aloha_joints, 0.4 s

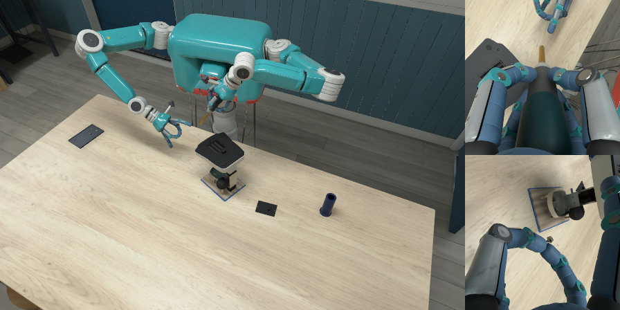R joints 97 56 -122 119 -141 -12 -65, 371 -68 161, 0 82 -57, 98 11 17, 0, tips 0 -4 111, 75 0 122, 0 6 111, -84 0 118. L joints 84 63 -53 121 -67 71 -32, 366 96 361, 0 -54 -84, -34 -79 50, 22, tips 0 17 123, 17 0 122, 0 -19 123, -19 0 123. Torso joints 446. Base. Camera 1210 449 1079, -64 -22 -74, -31 95 -1
[1.468, 1.101, -0.929, 2.105, -1.161, 1.237, -0.562, 0.18, 0.000, 0.017, 0.123, 0.017, 0.000, 0.122, 0.000, -0.019, 0.123, -0.019, 0.000, 0.123, 1.691, 0.978, -2.126, 2.079, -2.457, -0.203, -1.129, 0.00, 0.000, -0.004, 0.111, 0.075, 0.000, 0.122, 0.000, 0.006, 0.111, -0.084, 0.000, 0.118, 0.446, 0.000, 0.000, 0.000]

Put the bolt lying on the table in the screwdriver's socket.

[1.424, 0.939, -1.018, 2.087, -1.349, 1.095, -0.482, 0.06, -0.001, -0.007, 0.108, -0.013, 0.002, 0.100, -0.006, 0.013, 0.102, 0.015, 0.002, 0.099, 1.691, 0.978, -2.126, 2.080, -2.457, -0.202, -1.129, 0.00, 0.000, 0.009, 0.099, 0.076, 0.000, 0.122, 0.000, -0.014, 0.091, -0.084, 0.000, 0.118, 0.446, 0.000, 0.000, 0.000]
